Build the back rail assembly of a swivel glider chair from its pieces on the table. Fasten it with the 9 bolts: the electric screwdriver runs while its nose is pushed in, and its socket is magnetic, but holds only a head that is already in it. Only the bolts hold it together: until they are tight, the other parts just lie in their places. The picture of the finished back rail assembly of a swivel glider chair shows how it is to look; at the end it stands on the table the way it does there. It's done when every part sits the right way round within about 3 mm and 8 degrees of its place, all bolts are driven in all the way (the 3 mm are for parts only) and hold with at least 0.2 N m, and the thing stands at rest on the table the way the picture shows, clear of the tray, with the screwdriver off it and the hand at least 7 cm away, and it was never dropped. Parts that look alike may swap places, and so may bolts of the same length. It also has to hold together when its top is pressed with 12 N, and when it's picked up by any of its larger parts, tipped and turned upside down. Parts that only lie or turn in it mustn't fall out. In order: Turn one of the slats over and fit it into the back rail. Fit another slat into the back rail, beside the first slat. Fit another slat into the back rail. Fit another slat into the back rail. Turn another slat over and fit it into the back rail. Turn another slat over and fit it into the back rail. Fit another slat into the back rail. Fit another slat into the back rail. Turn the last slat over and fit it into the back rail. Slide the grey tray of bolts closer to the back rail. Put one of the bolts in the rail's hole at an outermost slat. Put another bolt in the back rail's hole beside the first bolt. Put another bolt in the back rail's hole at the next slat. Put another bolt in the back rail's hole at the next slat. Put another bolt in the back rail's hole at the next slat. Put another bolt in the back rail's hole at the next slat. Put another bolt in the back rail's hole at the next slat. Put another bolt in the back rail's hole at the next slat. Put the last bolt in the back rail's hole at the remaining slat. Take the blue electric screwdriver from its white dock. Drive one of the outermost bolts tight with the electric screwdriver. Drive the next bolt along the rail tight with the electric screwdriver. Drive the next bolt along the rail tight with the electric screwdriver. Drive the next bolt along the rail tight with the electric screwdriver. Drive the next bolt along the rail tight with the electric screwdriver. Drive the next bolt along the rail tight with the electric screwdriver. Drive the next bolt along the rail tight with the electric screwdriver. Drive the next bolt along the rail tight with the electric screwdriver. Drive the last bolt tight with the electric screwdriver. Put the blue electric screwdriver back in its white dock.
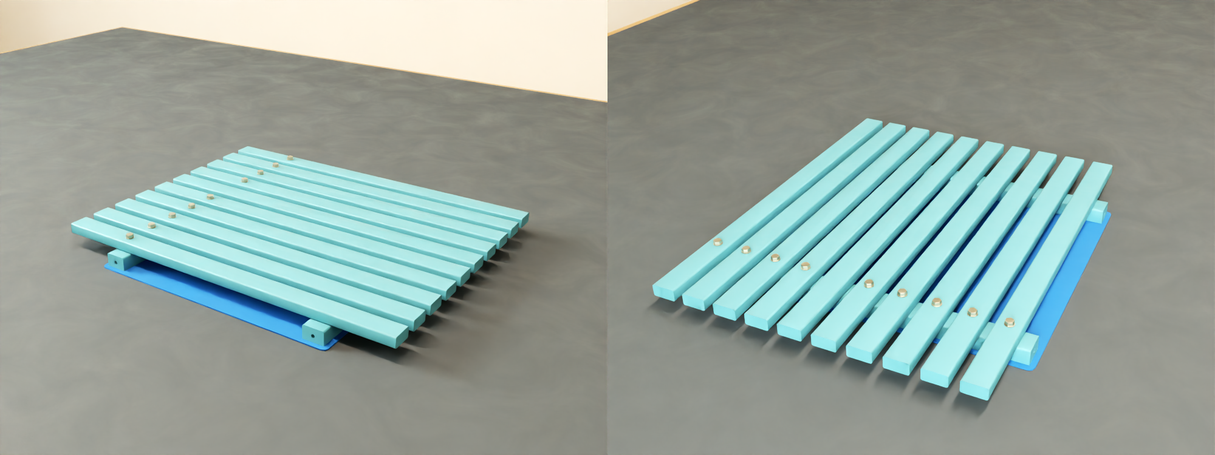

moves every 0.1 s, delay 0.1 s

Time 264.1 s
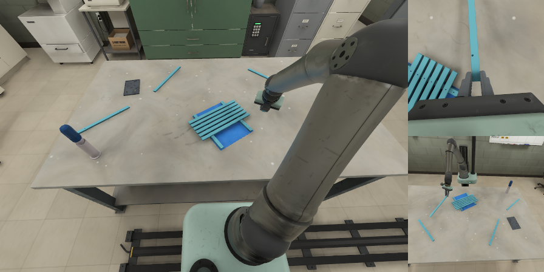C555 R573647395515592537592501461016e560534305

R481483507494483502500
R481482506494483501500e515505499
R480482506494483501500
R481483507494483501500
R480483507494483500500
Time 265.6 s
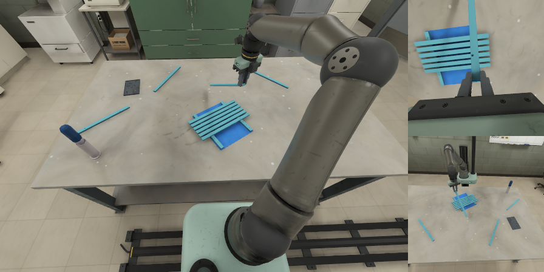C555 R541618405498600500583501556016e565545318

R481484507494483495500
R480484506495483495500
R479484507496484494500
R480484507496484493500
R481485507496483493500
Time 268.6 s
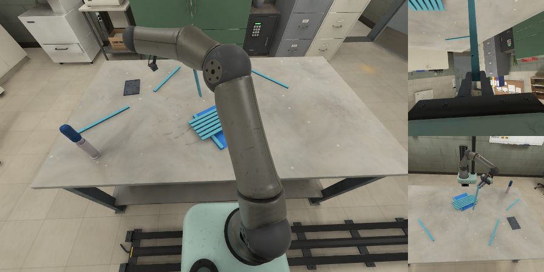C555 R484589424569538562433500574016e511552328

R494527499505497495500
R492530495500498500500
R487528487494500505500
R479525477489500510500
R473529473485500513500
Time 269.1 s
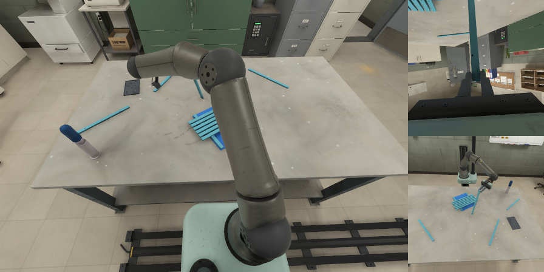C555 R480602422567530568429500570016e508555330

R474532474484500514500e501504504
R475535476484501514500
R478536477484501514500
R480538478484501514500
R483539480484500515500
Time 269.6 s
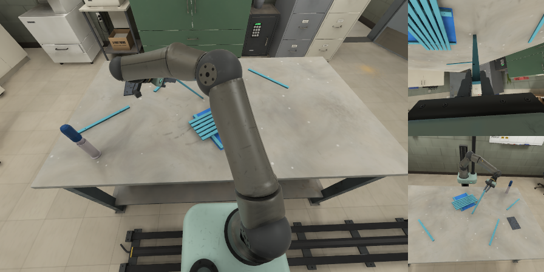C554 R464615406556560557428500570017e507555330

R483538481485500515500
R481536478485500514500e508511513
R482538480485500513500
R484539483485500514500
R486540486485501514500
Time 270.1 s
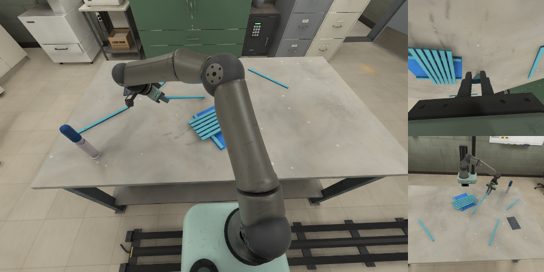C555 R454635394538584538428501570017e510560335

R488541488486501514500e514521519
R490541491486500514500
R492541493486500513500
R493540494487500512500
R495536495489500511500
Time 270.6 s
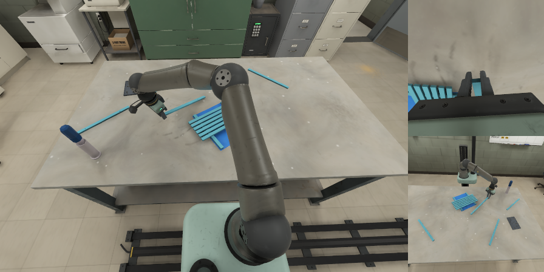C555 R448658388515598513428502570016e517572344

R497528497492500509500
R498519499494500506500e510518509
R499510500497500504500
hold
hold
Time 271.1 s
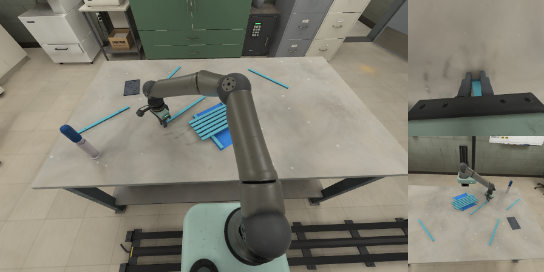C555 R446671387501600500428501570016e522582350

R500500500
hold
R500500500500500500518
hold
hold
hold
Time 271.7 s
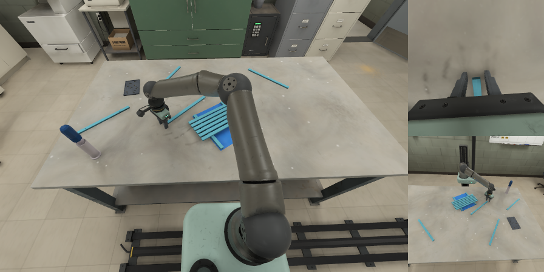C555 R446671387501600500428501570034e522582350

R500499500
R501492500
R504485503
R514485513
R524488524
R532493533
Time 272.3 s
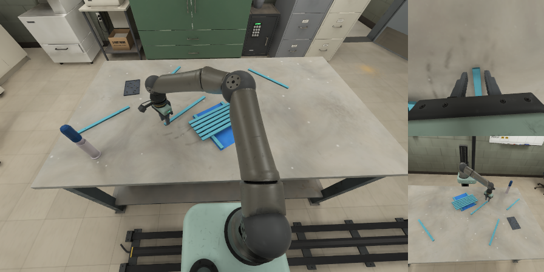C555 R450666391501600500428501570034e525580349

R535497537
R537499539e517513506
R537499539
R538500540
R537500540
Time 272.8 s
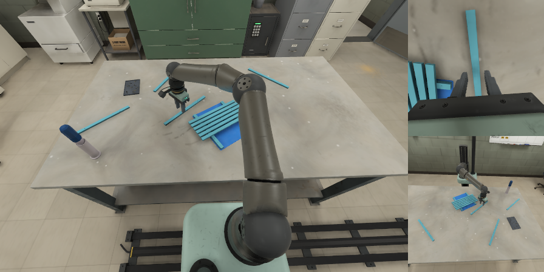C555 R470663411501600500428501570034e534584352

R534501537
R528501531
R520500523
R513500515
R506499507
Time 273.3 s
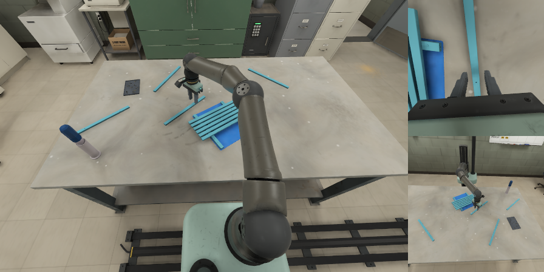C555 R485664428501600500428501570034e535592354

R502500502
hold
hold
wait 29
R501505499
R501512497499500499500
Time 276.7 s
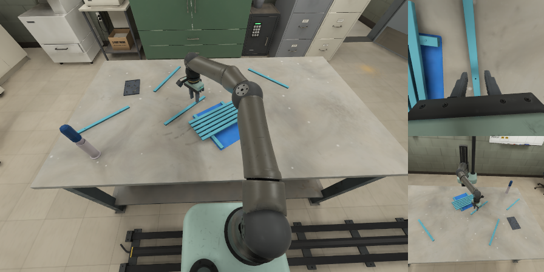C555 R486664429501600500428500570034e535592354

R501515497
R500515499500500500500
R501509500
hold
R500500500
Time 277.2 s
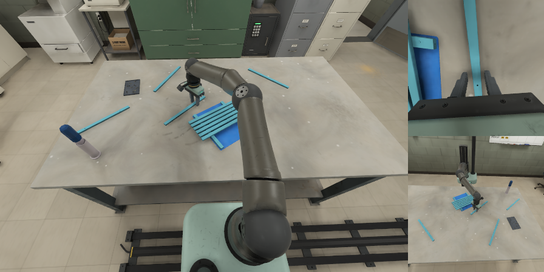C555 R486670428502600499428501570034e535595355

R500500500500500500466
hold
R500500500
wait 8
R501496500
R502489500e504497499
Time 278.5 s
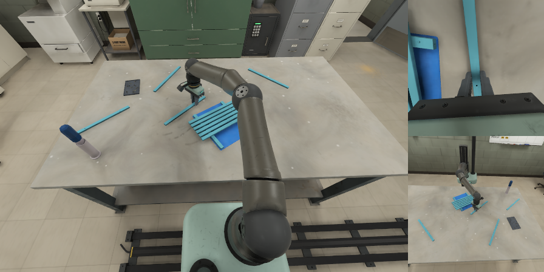C555 R486670428501600500428501570016e535595355

R506479500
R514469500500501500500
R526468499500503500500
R540477497500504499500
R549489496500505499500
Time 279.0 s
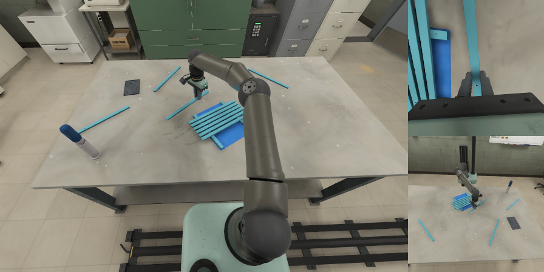C555 R493658428502600500430501571016e541588353

R552496495500506499500e539488490
R548504496500506499500
R540512497500505500500
R528517497500504500500
R515518499
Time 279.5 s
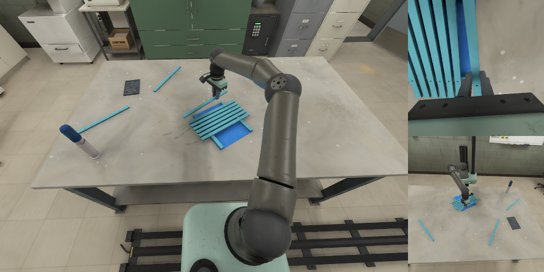C555 R518658426503600501437502578016e559582348

R504514500
R501507500
hold
hold
hold
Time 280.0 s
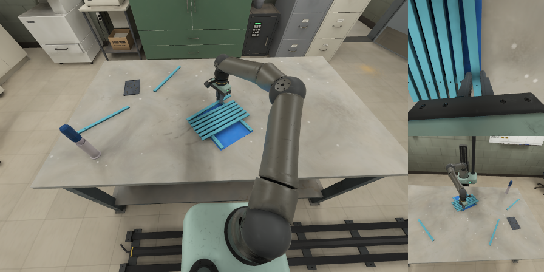C555 R522663426504600501439502579016e562584348

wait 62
R499500501
R498501502
R499503501
R500504500
R500505499
R500505500
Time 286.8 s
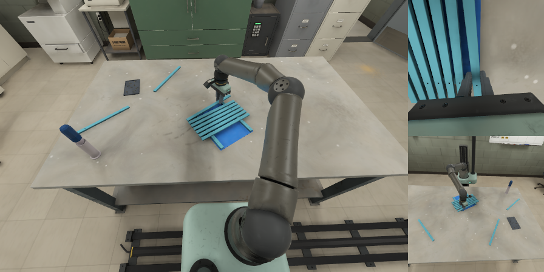C555 R522665426504600501439502579016e561584348

R500504500
R500503500
hold
hold
R500501501
hold
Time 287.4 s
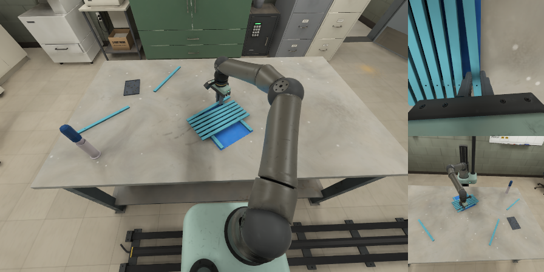C555 R522666426503600500439502579016e561585349

hold
hold
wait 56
R500500500500500499515
R500500500500500499505
hold
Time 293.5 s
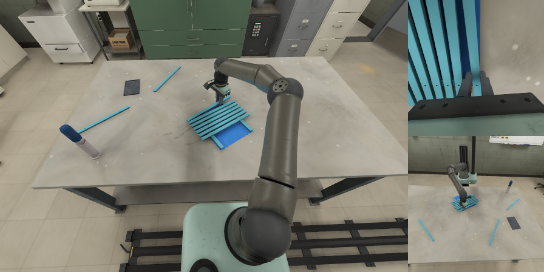C555 R522666426503600500439502579016e561585349

hold
hold
hold
hold
R500499500495500497500
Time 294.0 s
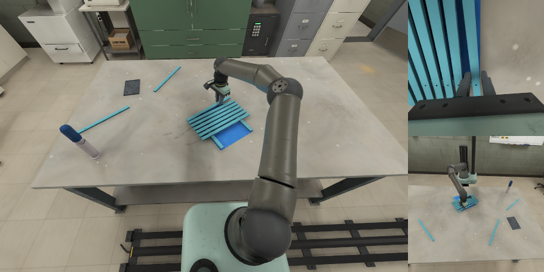C555 R522666426504600500439502579021e561585349

R501498500490500492500
R500498501487500490500
R500497500487500490500
R500498498491500493500
R502499495
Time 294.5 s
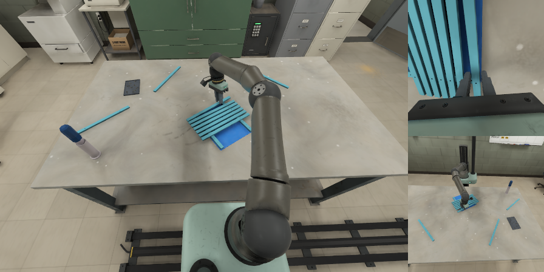C555 R522665426516597483441523577021e546593354

R504500495499500499500
R504500495
R503500495
R504499496
R503500497
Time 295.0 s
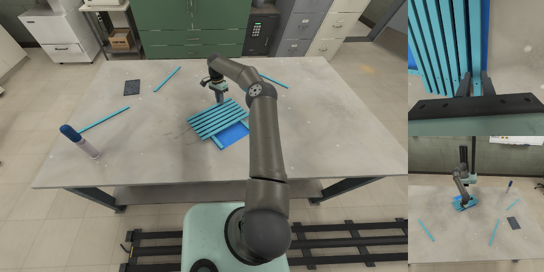C555 R524665424519596480441528576021e547593354

R501500499
hold
hold
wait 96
R500499500
R499493501
